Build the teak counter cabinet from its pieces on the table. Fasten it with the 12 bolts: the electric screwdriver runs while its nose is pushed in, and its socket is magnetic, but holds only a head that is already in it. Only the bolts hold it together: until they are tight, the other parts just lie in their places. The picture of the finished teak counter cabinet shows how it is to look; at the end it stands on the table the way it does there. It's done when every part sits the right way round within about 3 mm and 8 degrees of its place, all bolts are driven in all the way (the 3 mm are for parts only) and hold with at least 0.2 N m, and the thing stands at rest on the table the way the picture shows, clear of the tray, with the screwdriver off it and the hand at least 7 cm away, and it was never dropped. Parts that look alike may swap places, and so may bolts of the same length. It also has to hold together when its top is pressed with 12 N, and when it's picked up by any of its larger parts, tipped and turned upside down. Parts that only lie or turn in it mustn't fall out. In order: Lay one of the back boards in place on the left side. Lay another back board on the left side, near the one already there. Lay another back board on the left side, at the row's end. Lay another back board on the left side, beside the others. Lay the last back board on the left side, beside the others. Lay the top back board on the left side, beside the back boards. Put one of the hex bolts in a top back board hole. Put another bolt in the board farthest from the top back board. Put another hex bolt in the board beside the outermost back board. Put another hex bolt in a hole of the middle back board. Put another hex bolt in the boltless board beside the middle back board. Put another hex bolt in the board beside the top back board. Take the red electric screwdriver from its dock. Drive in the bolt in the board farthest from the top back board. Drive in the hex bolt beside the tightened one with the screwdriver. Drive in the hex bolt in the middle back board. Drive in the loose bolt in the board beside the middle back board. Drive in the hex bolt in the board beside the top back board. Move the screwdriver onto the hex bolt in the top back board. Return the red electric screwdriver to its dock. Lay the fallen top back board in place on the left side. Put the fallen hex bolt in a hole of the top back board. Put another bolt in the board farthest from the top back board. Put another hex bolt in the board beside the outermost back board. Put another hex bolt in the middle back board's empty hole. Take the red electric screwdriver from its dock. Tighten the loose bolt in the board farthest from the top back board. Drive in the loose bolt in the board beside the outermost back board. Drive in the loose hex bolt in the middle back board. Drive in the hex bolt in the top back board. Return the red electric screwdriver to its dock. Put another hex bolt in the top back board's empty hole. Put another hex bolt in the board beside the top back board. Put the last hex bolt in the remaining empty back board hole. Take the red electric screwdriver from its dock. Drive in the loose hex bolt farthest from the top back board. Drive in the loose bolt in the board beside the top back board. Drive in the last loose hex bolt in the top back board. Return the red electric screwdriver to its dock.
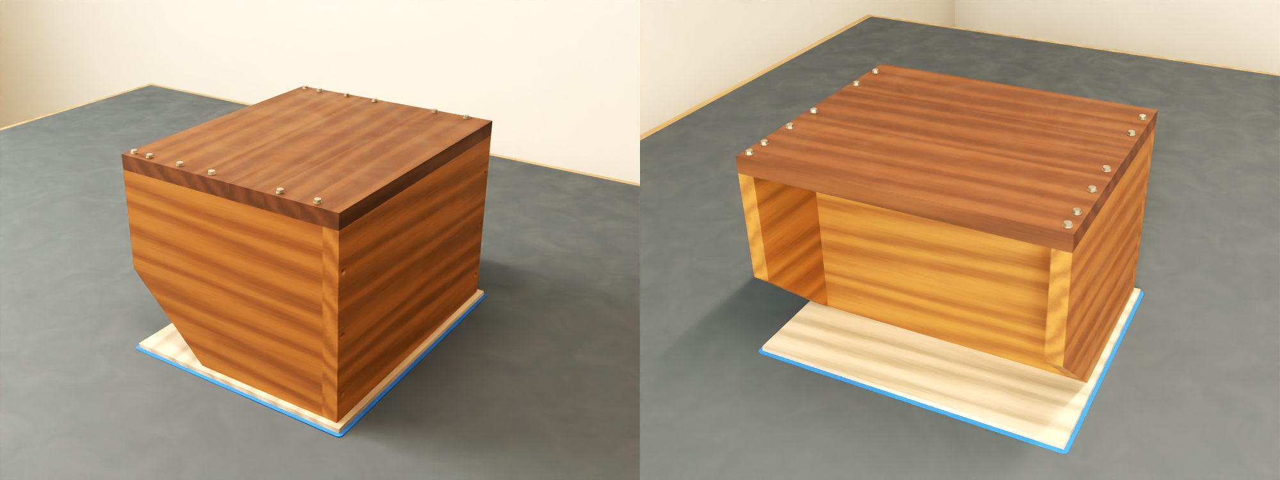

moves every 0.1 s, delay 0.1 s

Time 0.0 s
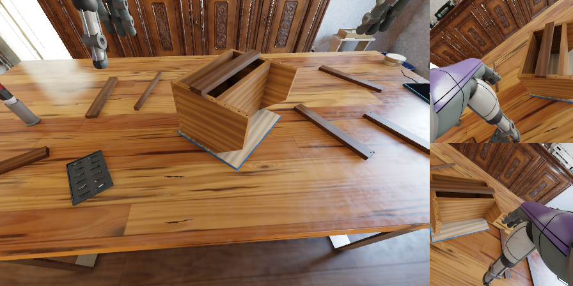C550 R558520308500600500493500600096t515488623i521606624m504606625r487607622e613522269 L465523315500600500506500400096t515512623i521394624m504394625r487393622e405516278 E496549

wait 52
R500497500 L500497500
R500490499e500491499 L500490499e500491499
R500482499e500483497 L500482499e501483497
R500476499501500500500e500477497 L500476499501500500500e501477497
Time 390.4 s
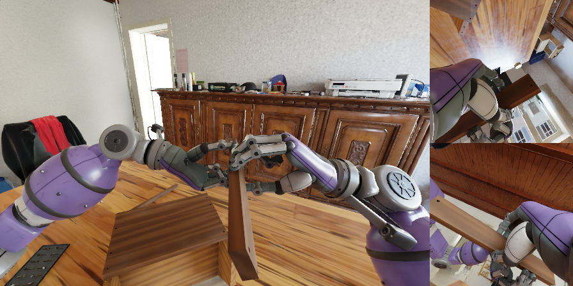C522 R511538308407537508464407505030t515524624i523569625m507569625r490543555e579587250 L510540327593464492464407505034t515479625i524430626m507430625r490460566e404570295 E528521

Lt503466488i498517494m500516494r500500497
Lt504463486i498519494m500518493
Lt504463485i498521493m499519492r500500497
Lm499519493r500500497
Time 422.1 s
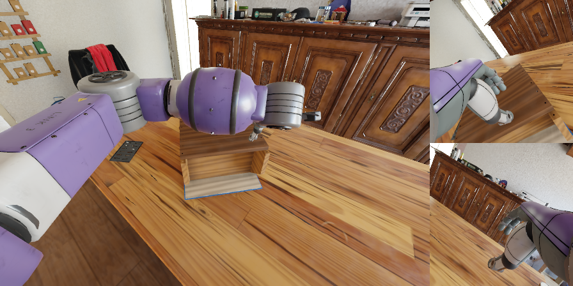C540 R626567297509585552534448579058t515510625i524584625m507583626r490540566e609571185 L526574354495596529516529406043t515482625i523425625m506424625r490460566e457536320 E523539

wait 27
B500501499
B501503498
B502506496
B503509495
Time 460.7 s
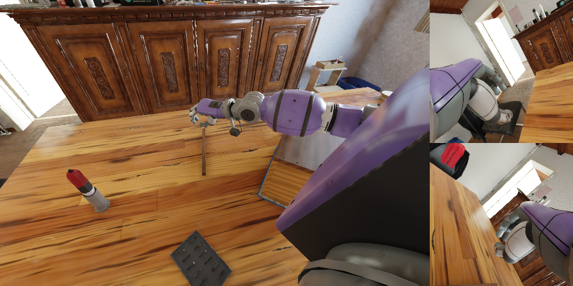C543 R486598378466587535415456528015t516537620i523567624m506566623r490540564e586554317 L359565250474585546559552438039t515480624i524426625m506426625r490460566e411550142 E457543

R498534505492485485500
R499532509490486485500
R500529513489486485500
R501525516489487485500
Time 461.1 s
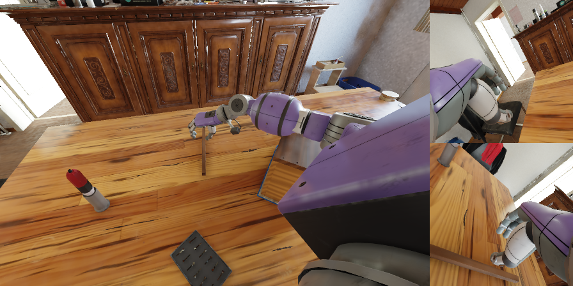C544 R487615380482597519403479511039t515520624i524574625m506574625r490540566e573564321 L359565250474585546559552438039t515480624i524426625m506426625r490460566e411550142 E457543

R501520516490489487500
R501513512492493491500
R501507507495496494500
hold
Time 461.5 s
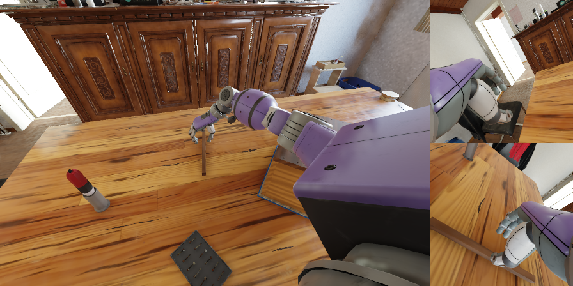C544 R487624385497600502400497496039t515520624i524574625m506574625r490540566e551566327 L359565250474585546559552438039t515480624i524426625m506426625r490460566e411550142 E457543

hold
R501500501
hold
hold
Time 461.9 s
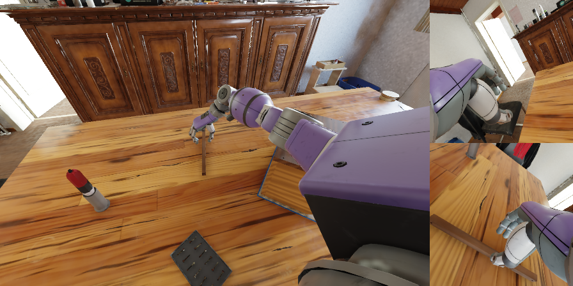C544 R488624386500600500400500495039t515520624i524574625m506574625r490540566e548566328 L359565250474585546559552438039t515480624i524426625m506426625r490460566e411550142 E457543

hold
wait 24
R501503500
R501507500
R501512500
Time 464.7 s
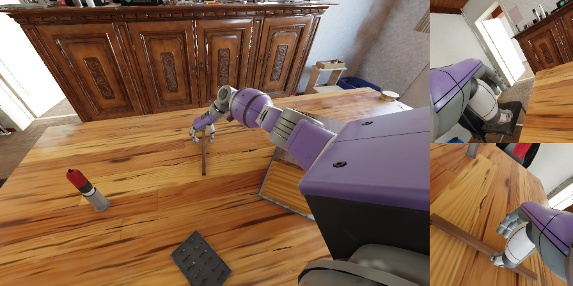C544 R488625386500600500400500495039t515520624i524574625m506574625r490540566e548566328 L359565250474585546559552438039t515480624i524426625m506426625r490460566e411550142 E457543

R501516500
R500518500
R500518500
R500514500
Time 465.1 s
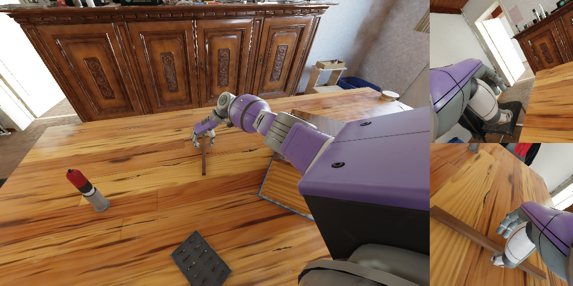C544 R488632386500600500400500495039t515520624i524574625m506574625r490540566e545568327 L359565250474585546559552438039t515480624i524426625m506426625r490460566e411550142 E457543

R500511500
R500508500
R499505500
R500503500
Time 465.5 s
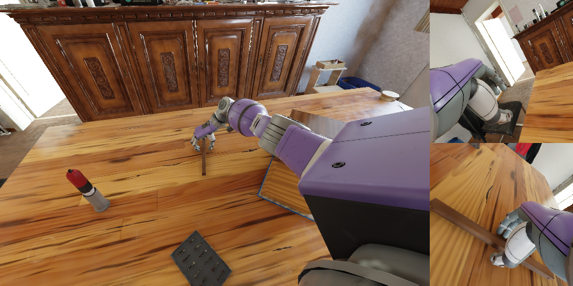C544 R488637386500600500400500495039t515520624i524574625m506574625r490540566e542569327 L359565250474585546559552438039t515480624i524426625m506426625r490460566e411550142 E457543

hold
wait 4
Rt500505500i500495500m500495500
hold
Rt500505500i500495500m500495500
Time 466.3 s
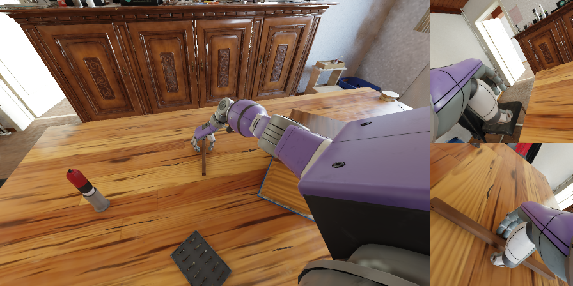C544 R488637386500600500400500495037t515521624i524573625m506573625r490540566e541569327 L359565250474585546559552438039t515480624i524426625m506426625r490460566e411550142 E457543

Rt500503500i500495500m500495500
Rt500503500i500495500m500495500
Rt500503500i500495500m500495500
Rt500503500i500495500m500495500
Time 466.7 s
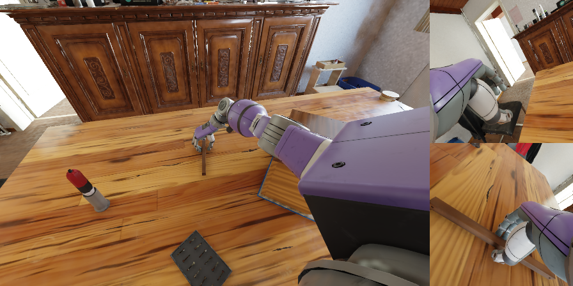C544 R488637386500600500400500495025t515526624i524566625m506566625r490540566e541569327 L359565250474585546559552438039t515480624i524426625m506426625r490460566e411550142 E457543

Rt500503500i500495500m500495500
Rt500504500i500495500m500495500
Ri500495500m500495500
Rt500504500i500495500m500494500
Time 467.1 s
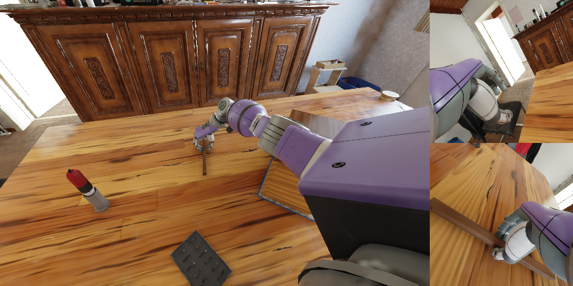C544 R488637386500600500400500495015t515530624i524560625m506560626r490540566e541569327 L359565250474585546559552438039t515480624i524426625m506426625r490460566e411550142 E457543

Rt499500500i500499500m500499500
R500500500t501507498i499497499m500497498r500500499
Rt501515495i498494497m499494496r500500497
Rt502519493i498492496m499492495
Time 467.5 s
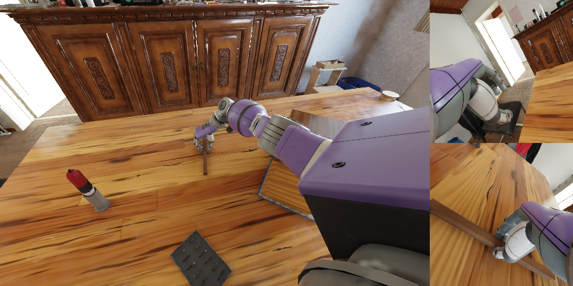C544 R488637386500600500400500495012t515531624i524558626m506558626r490541566e541569327 L359565250474585546559552438039t515480624i524426625m506426625r490460566e411550142 E457543

Rt502517494i498492497r500500497
Rt502517495i498490497m500491496r500500497
hold
Rr500500497
